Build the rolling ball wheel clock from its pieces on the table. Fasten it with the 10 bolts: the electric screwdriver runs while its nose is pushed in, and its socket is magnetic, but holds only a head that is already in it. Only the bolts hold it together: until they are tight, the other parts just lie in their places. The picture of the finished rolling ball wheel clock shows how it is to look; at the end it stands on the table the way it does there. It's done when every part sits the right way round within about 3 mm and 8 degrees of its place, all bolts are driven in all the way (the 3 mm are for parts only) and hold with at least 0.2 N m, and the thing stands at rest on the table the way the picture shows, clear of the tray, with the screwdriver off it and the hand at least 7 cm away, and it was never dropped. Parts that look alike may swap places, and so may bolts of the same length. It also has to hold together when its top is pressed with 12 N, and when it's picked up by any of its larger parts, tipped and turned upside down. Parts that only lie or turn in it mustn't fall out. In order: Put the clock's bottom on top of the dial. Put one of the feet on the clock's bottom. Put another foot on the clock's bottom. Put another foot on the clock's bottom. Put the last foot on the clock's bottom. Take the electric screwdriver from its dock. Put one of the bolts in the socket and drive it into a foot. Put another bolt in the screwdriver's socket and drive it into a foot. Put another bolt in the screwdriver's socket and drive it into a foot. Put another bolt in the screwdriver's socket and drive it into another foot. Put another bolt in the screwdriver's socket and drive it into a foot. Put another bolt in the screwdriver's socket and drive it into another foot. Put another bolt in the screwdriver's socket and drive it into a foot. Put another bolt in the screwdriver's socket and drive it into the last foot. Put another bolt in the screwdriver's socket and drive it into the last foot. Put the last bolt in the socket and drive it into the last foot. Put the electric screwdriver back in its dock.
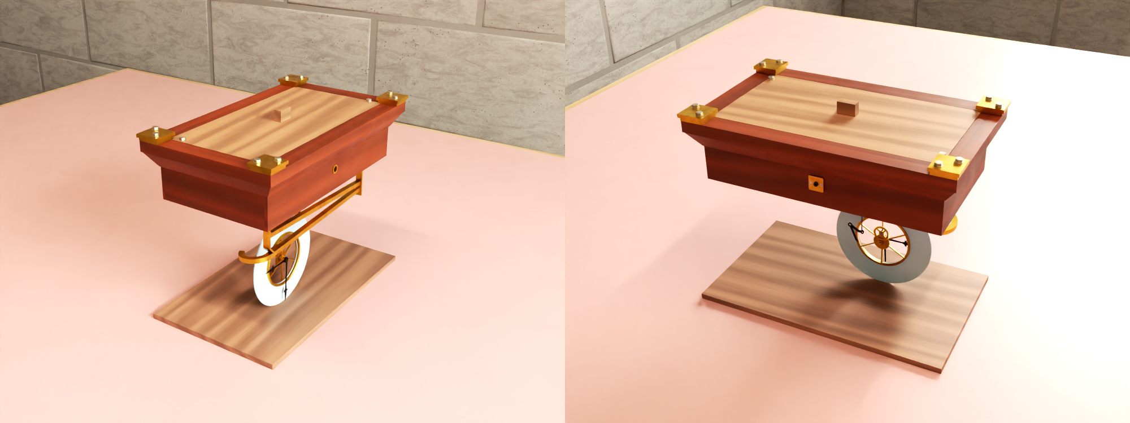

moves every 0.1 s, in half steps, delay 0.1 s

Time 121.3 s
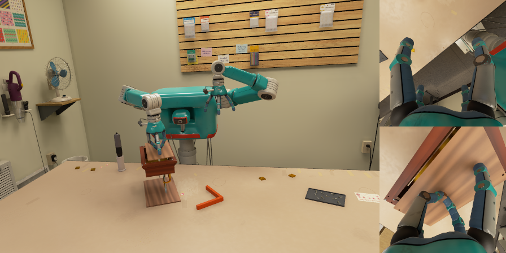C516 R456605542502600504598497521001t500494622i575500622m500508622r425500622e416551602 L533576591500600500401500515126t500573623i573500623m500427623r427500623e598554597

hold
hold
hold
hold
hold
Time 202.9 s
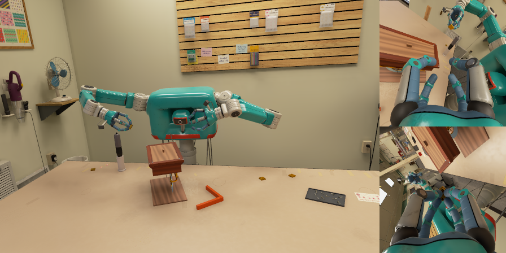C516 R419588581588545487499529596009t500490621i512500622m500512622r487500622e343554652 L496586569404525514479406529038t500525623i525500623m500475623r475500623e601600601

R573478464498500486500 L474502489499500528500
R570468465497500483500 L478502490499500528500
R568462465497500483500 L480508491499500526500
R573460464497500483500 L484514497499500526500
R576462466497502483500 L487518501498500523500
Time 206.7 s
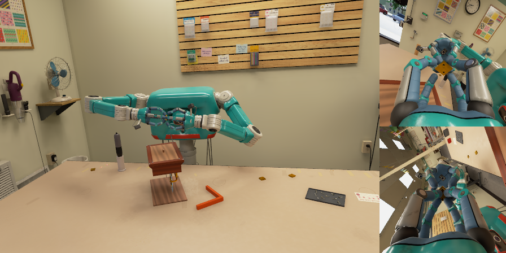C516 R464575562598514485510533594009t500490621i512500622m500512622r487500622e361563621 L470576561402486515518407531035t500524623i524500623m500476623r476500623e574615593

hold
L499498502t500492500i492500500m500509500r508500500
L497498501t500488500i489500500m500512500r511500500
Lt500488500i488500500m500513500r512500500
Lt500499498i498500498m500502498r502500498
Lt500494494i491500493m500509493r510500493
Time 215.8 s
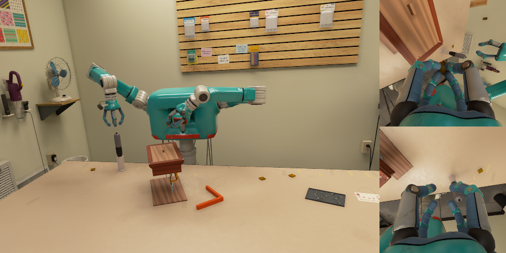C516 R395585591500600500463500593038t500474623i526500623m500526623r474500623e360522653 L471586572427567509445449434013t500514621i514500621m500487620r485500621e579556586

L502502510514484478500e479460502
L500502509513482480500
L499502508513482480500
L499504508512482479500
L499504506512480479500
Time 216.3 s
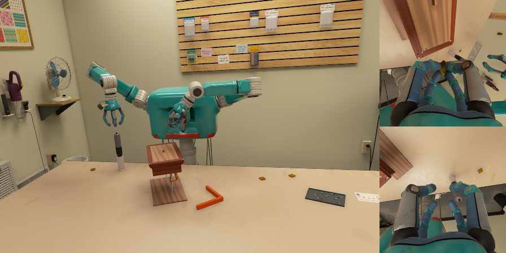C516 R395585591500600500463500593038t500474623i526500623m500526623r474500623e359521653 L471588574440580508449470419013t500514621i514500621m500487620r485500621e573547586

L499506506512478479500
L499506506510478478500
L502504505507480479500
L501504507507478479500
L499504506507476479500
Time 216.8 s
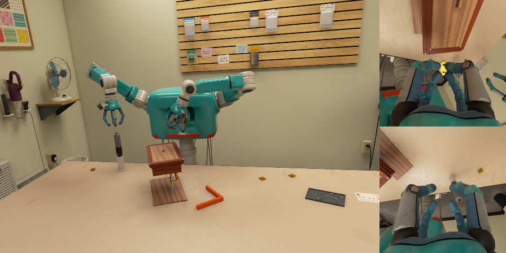C516 R395585591500600500463500593038t500474623i526500623m500526623r474500623e359521653 L471590575456590506463487408013t500514621i514500621m500487620r485500621e565540587

L498506505506476481500
L499506506506478481500
L501504507504476480500
L499504506504476480500
L499504508504476480500
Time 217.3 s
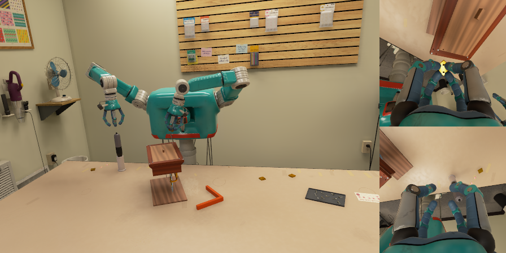C516 R395585591500600500463500593038t500474623i526500623m500526623r474500623e359521653 L472593576473596503484498401013t500514621i514500621m500488620r485500621e556535588

L499506508503476479500
L499506506500476480500
L500506504499476482500
L500508504499476482500
L499512506499478482500
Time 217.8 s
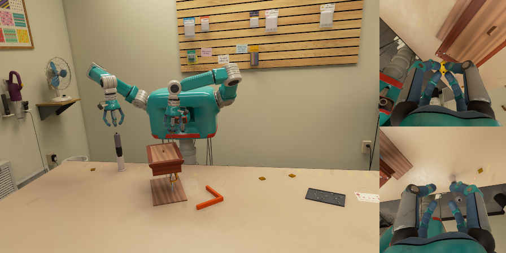C516 R395585591500600500463500593038t500474623i526500623m500526623r474500623e359521653 L472596577491600501507501400013t500514621i514500621m500488620r485500621e546531590

L498514504499484487500
L498516504500488491500
L501516503500492496500
L499512502
L498508504
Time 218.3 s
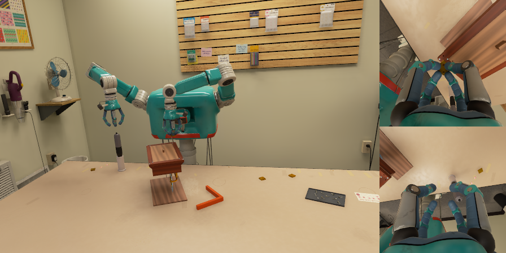C516 R395585591500600500463500593038t500474623i526500623m500526623r474500623e359521653 L472601578500600500520500402013t500514621i514500621m500488620r485500621e542532590

hold
hold
hold
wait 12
L499504502
L499512502
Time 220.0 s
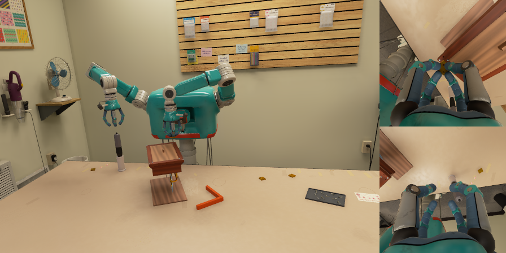C516 R395585591500600500463500593038t500474623i526500623m500526623r474500623e359521653 L471602578500600500520500402013t500514621i514500621m500488620r485500621e541532590

L501520503
L502524501
L500518500
L499508502
L499502502
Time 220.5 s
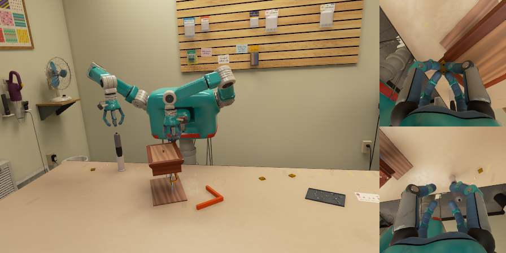C516 R395585591500600500463500593038t500474623i526500623m500526623r474500623e359521653 L471608578500600500520500402013t500514621i514500621m500488620r485500621e541535588

L499500502
L502500501
L502502501
hold
hold
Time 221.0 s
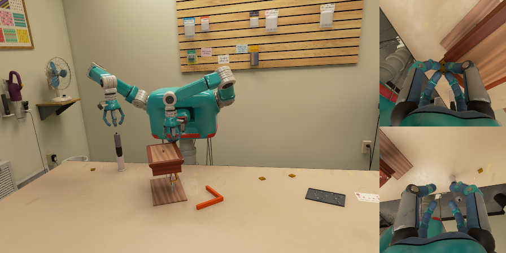C516 R395585591500600500463500593038t500474623i526500623m500526623r474500623e359521653 L471609578500600500520500402013t500514621i514500621m500488620r485500621e541535588

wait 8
Lt500492495i486500492m500513492r515500491
L500496500t500501499i497500498m500501498r503500497
L500494500t500509502i509500502m500490502r492500501
L500492500t500512503i512500503m500487503r489500503
L500490500i512500503m500486504r488500503
L501486503i507500501m500492502r493500502
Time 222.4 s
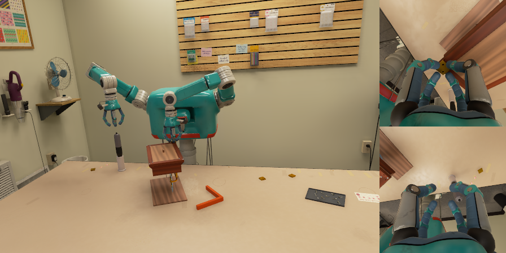C516 R395585591500600500463500593038t500474623i526500623m500526623r474500623e359521653 L471608578500600500520500402030t500523623i522500623m500479622r479500622e541535588

L501478503
L499470502
L500470500
L500472500
L502480501
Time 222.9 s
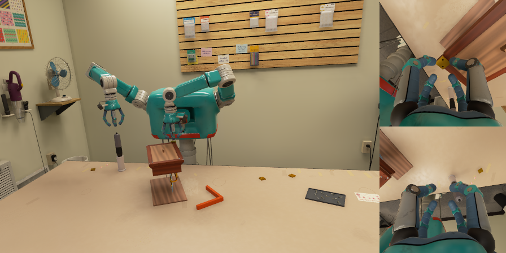C516 R395585591500600500463500593038t500474623i526500623m500526623r474500623e359521653 L471603578500600500520500402039t500526623i526500623m500474623r474500623e541533589

hold
hold
hold
hold
hold
hold
hold
hold
hold
L499496502
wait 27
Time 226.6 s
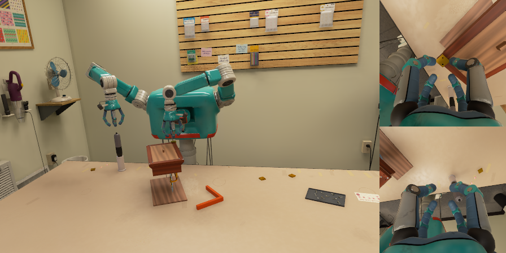C516 R395585591500600500463500593038t500474623i526500623m500526623r474500623e359521653 L471601577500600500520500402039t500526623i526500623m500474623r474500623e541532590

hold
R498498504
R492506508e490514507
R483512514 Le498496505
R470516524500498500500e470530524
R459518534
R448518545
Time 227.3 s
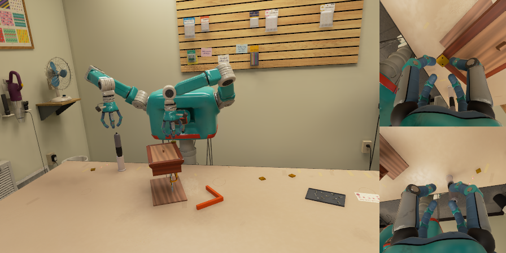C516 R389590595500600500462500593038t500474623i526500623m500526623r474500623e353527658 L471601577500600500520500402039t500526623i526500623m500474623r474500623e541532590

R438512551500498500500e453552562
R428508560
R422506562500498500500
R425504561
R428506560
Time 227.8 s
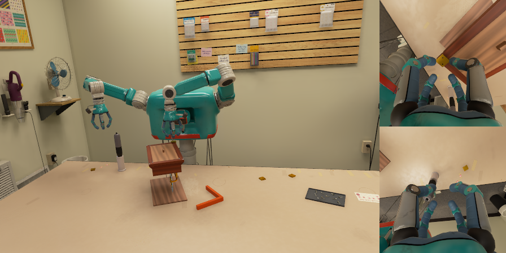C516 R369593611500600499461501592038t500474623i526500623m500526623r474500623e342543678 L471601578500600500520500402039t500526623i526500623m500474623r474500623e541532590

R427510557502498501500
R432520551
R445536539499498502500
R462552527499498502500
R474570519
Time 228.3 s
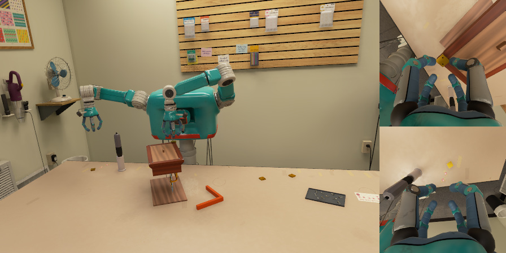C516 R352602622500600499459501591038t500474623i526500623m500526623r474500623e340557694 L471601578500600500520500402039t500526623i526500623m500474623r474500623e541532590

R481582513502498501500
R484588511500498500500
R487590510e501490503
R487592510500498500500
R490590509
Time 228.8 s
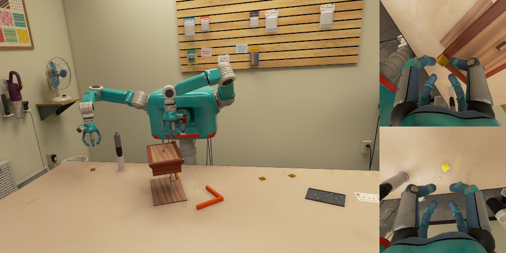C516 R348627625500600500458500591038t500474623i526500623m500526623r474500623e340556695 L471601578500600500520500402039t500526623i526500623m500474623r474500623e541531590

R490586507
R492580508
R496566509497498501500
R499552508
R500532504e498504484
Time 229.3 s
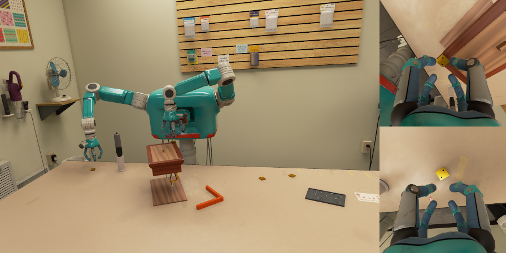C516 R346648627500600500457500590038t500474623i526500623m500526623r474500623e339554686 L471601578500600500520500402039t500526623i526500623m500474623r474500623e541531590

R498514504500500500500
R498504504
hold
R502496501
hold
hold
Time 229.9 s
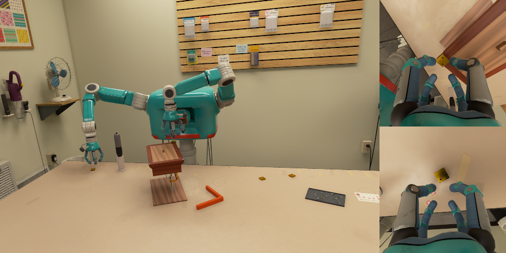C516 R346651627500600500457500590038t500474623i526500623m500526623r474500623e339554685 L471601578500600500520500402039t500526623i526500623m500474623r474500623e541532590

hold
hold
hold
hold
hold
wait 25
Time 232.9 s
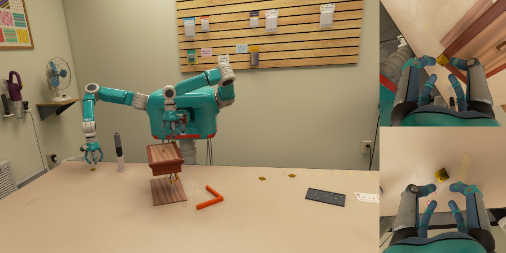C516 R346651627500600500457500590038t500474623i526500623m500526623r474500623e339554685 L471601578500600500520500402039t500526623i526500623m500474623r474500623e541532590

hold
hold
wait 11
R499498497500504500500t500502499i498500499m500498499r502500499
R495504487500512500500t500504498i495500498m500494498r506500498
R493512477500522500500
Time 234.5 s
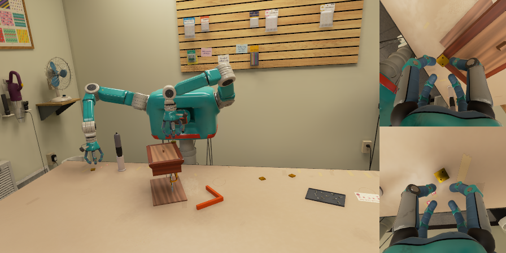C516 R346651627500600500459500591037t500475623i526500623m500525623r475500623e339554683 L471601578500600500520500402039t500526623i526500623m500474623r474500623e541532590

R491518470500530500500t500503499i496500499e496502455
R492520473500530500500t500501500
R496522485500520500500
R500518491t500501500i499500500m500499500r501500500
R501514498i499500500e498510490
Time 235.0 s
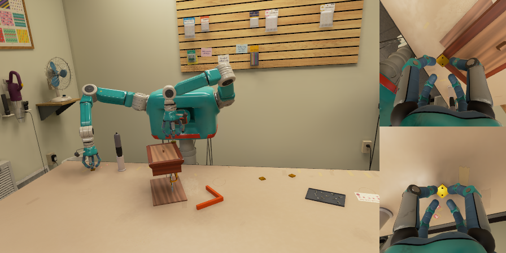C516 R344657620500600500480500598028t500478622i521500621m500520621r480500621e338555673 L471601577500600500520500402039t500526623i526500623m500474623r474500623e541532590

R500508500t500498502i503500502m500504502r497500502
Rr496500502
Rt500498501
Rt500502500i499500500m500498500r501500500
R501498503t500511500i489500500m500489500r511500500
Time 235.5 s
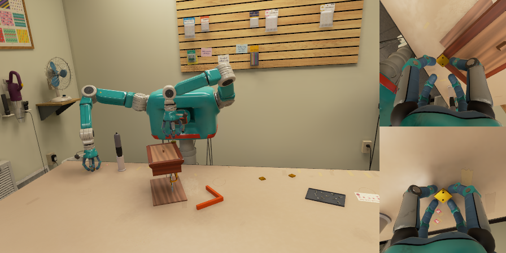C516 R344659620500600500479500598033t500477623i523500623m500523623r477500623e338556672 L471601578500600500520500402039t500526623i526500623m500474623r474500623e541532590

Rt500512500i488500500m500488500r512500500
Rt500504499i496500499m500497499r504500499
Rt500501498i496500497m500495497r503500498
Rr502500497
Rt500502498
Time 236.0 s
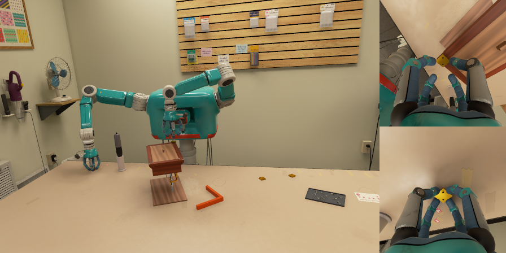C516 R344659620500600500479500598022t500483623i518500623m500518623r482500623e338556672 L471601578500600500520500402039t500526623i526500623m500474623r474500623e541532590

Ri497500498m500496498
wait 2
Ri497500499
hold
Rt500506498i491500497m500490496r508500497
R498496499t500511495i483500492m500482491r516500492
Rt500515492i478500488m500477487r521500488
R500494500e499506508
R500496500t500507496i484500491m500483491r517500491
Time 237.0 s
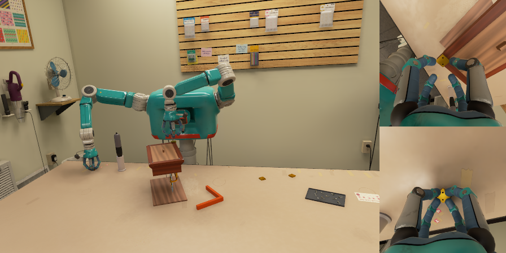C516 R344659620500600500479500598013t500488620i514500621m500515621r485500621e338556673 L472601578500600500520500402039t500526623i526500623m500474623r474500623e541532590

R500492500t500508495i483500490m500482489r518500490
R501490503t500509495i482500489m500481489r519500489
R500488504m500480488
R501488503
hold
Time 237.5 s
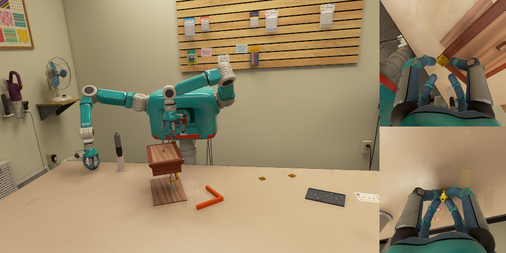C516 R344657620500600500479500598013t500488620i514500621m500515622r485500621e338556675 L471601578500600500520500402039t500526623i526500623m500474623r474500623e541532590

Rt500509494
hold
hold
hold
hold
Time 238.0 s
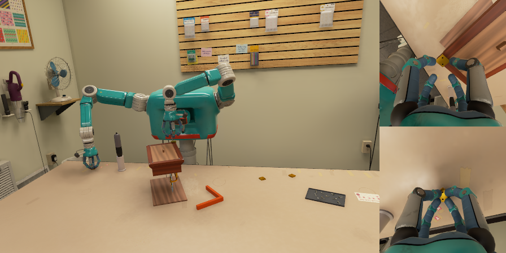C516 R344657620500600500479500598013t500488620i514500621m500515622r485500621e338556675 L471601578500600500520500402039t500526623i526500623m500474623r474500623e541532590

hold
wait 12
R499494502
R499488502
R499476502
R499462502498502499500
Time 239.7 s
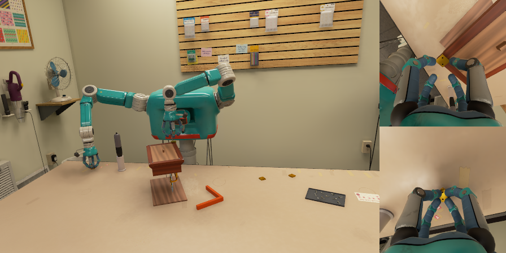C516 R344655620500600500479500598013t500488620i514500621m500515622r485500621e338556676 L471601577500600500520500402039t500526623i526500623m500474623r474500623e541532590

R500446500497502497500
R503432499498500495500
R500422500497498492500
R497416501498500490500
R496410500497500488500
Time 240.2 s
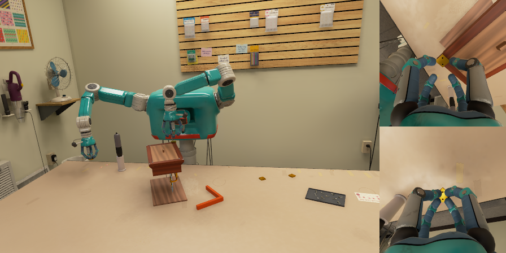C516 R344636620506600497480504598013t500488620i514500621m500515622r485500621e339553687 L471601578500600500520500402039t500526623i526500623m500474623r474500623e541532590

R498408499497500488500
R500410500496500489500
R499412502496500489500
R498410504496500489500
R498406505497500488500
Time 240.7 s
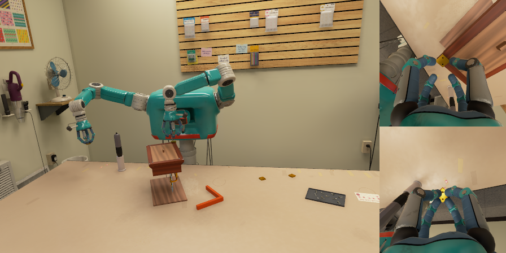C516 R344612620516598493481510598013t500488620i514500621m500515622r485500621e341553695 L471601578500600500520500402039t500526623i526500623m500474623r474500623e541532590

R500408504497500488500
R503412499496500489500
R515422491496500489500
R529438484497500488500
R544456476497500488500 L501494503500502500500
